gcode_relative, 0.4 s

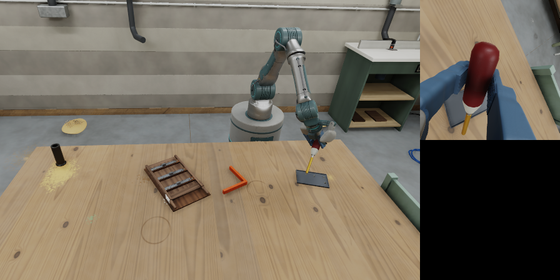R 526 157 914, -13 56 -82, 73 61 30, 32. Base. Camera 1516 -536 1654, -82 12 -56, 13 99 3

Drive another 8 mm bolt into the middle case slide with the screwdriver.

G91 G1 X22.8 Y-76.1 Z33.6 A6.4 B3.5 C-17.5 S23.4
